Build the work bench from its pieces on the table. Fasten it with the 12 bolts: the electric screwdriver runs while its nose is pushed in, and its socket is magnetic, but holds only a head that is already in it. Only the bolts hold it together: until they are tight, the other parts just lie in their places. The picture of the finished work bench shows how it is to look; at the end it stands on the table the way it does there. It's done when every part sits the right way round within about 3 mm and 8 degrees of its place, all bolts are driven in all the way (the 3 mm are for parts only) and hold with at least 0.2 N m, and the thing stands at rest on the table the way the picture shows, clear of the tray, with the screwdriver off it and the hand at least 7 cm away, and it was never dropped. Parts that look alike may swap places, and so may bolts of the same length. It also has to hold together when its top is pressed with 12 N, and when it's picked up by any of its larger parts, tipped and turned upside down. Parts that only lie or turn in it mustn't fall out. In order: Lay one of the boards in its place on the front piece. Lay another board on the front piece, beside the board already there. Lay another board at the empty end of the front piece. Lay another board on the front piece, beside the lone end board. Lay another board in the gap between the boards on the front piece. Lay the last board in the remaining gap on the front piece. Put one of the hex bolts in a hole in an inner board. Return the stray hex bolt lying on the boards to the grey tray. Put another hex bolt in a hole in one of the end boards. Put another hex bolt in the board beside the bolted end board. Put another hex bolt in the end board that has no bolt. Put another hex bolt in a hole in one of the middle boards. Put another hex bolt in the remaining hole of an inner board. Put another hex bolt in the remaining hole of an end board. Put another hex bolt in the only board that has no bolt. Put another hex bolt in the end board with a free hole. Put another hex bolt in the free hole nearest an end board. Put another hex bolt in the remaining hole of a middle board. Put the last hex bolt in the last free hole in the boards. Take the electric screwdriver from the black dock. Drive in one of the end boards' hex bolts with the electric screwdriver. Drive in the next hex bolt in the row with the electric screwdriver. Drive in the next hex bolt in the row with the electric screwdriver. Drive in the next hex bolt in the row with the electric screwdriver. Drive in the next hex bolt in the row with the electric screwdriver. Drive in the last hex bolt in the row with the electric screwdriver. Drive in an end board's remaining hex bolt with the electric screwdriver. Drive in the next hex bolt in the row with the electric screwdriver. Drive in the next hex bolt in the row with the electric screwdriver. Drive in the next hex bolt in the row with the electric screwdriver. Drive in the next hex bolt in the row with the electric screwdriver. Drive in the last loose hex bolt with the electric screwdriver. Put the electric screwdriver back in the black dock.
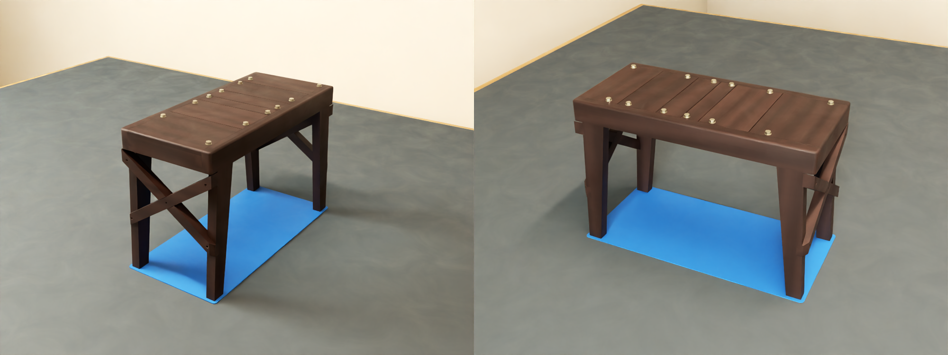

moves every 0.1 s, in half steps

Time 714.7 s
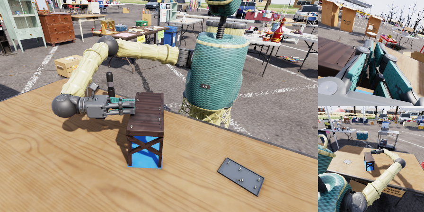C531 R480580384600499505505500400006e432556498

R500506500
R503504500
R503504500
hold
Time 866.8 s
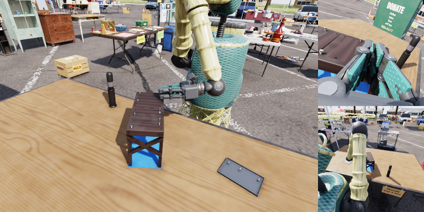C531 R510582418401515495495500600006e530476481

hold
hold
hold
hold
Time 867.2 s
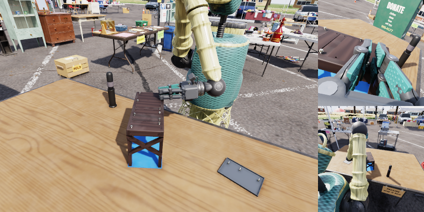C531 R510583418401515495495500600010e530476481

hold
hold
hold
hold
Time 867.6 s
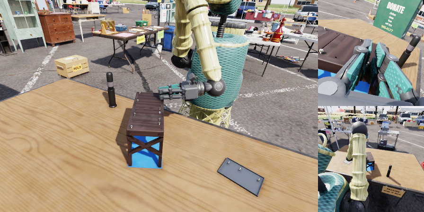C531 R510583418401515495495500600010e530476481

hold
hold
hold
hold
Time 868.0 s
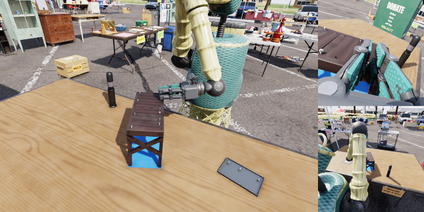C531 R510583418401515495495500600010e530476481

hold
hold
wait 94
R500498500
R503490500e492498506
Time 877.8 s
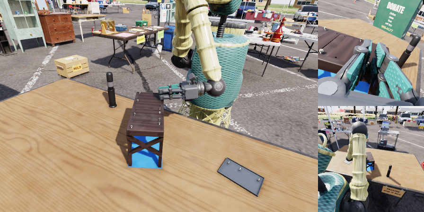C531 R510583418401515495495500600010e530476481

R507486495501500498500
R521490484503500497500
R538502470506500492504
R556520455511498483500e502520473
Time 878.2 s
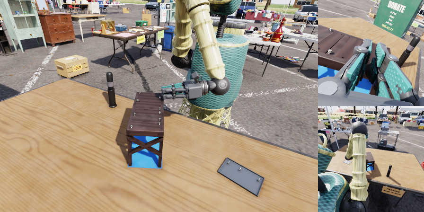C531 R515581415402518496495498600011e531476480

R566534446516494474500
R571542442523492467500e474534463
R576544441528490461497
R575546438530484455500e444542464
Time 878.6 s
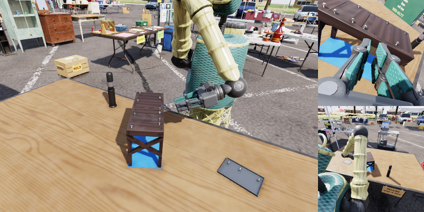C531 R530590402409541496488484598014e526483472

R575546438529480449500
R574548439530476445500e423556464
R574550439529472443500
R572550438526470444500e420574462
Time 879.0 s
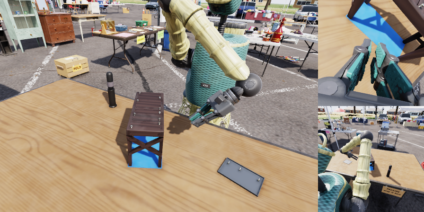C531 R547600389432573496463471588011e512495464

R574548439523468444500
R576548441519466443500
R577548442514466446500e442592460
R577548442510468451500
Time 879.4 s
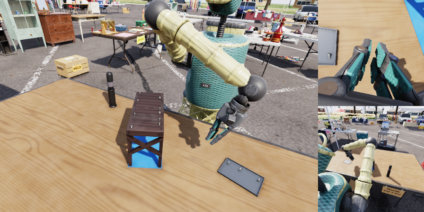C531 R563610376467594497433479572011e500513455

R574548442507470457500e473594457
R573548444504476464500
R565550450500482472500
R549548463498488483500e508560468
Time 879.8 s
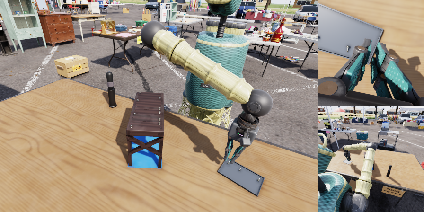C531 R577619366491600498419494559011e498531446

R532544477499494492500
R515534489
R504522498
R499508502498500499500
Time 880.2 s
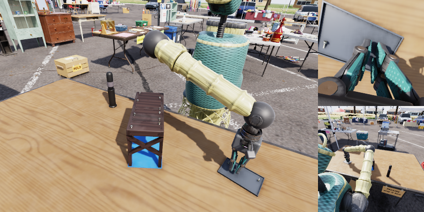C531 R583628361497600498417499556011e500537442

hold
hold
R503500500
hold
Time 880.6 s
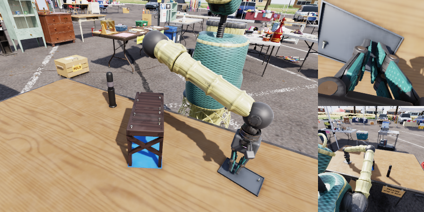C531 R583628361498600497417499556011e500538442

hold
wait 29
R504502495
R509504489
R513506482
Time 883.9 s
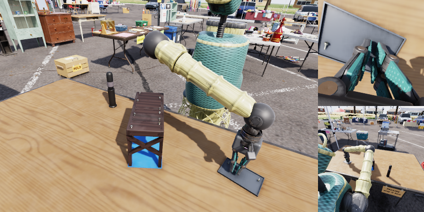C531 R584629360498600498417499556011e501538442

R512508479
R509512486
R504514495
R502512501
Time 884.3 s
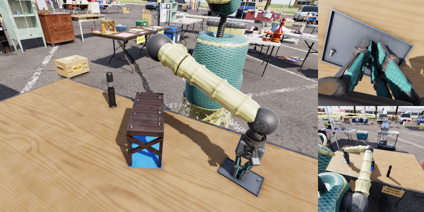C531 R586631357498600498417499556011e504540440

R500508500
R500504500
R500504500500500500494
R500504500500500500494
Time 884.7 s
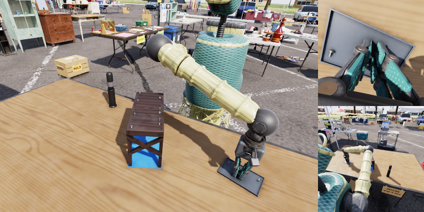C531 R586632357498600498417500556006e504540440

R500504500500500500495
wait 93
R500502500
R499494502e496502502
R497484503
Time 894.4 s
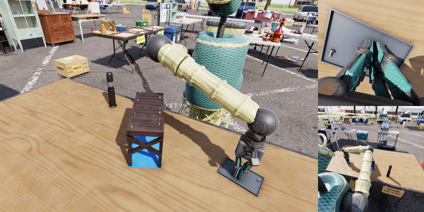C531 R586631358498600498417500556006e504541440

R487470510497498500500
R473460519493496499500
R454452530487492497500e434462541
R440448538483488496500
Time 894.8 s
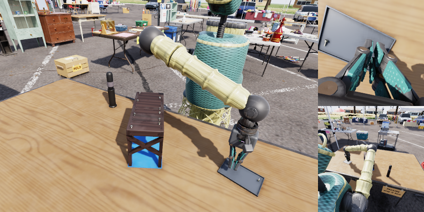C531 R578622362499600490414504552006e496534445

R430444543474482494500e398456576
R426440545467478496500
R423436545461474496500e386462603
R425436547456472497500
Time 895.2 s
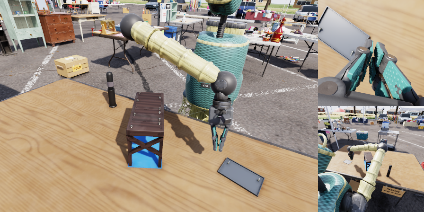C531 R562609372506593465407519533006e473525464

R425436547452470499500e387482620
R428434546446470502500e391496625
R426432545444472505500
R425434547444474508500e401526628
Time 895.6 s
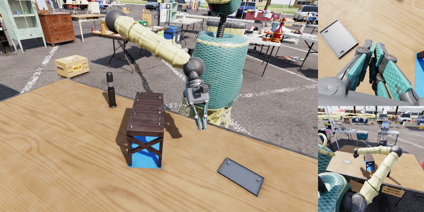C531 R548596381515576436403524506006e449522491

R423438548445476509500
R419446550447478510500e407570631
R415450549449484512500
R411456548453488513500
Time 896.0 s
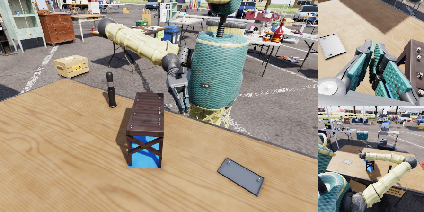C531 R528582393522543413403512481006e429535520

R409464547460490511500e441588630
R410472545467492509500
R420484540476496506500
R438494531483498504500
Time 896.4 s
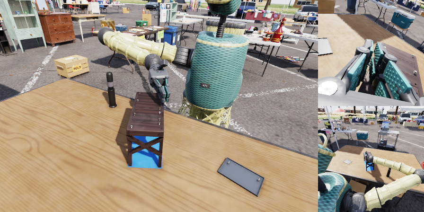C531 R512577402525526407403502475006e419551546

R465506517
R485516506
R497514500
hold
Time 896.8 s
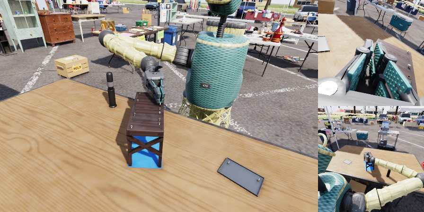C531 R507579404525523406403500474006e418556553

hold
hold
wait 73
R500502500
R500504500
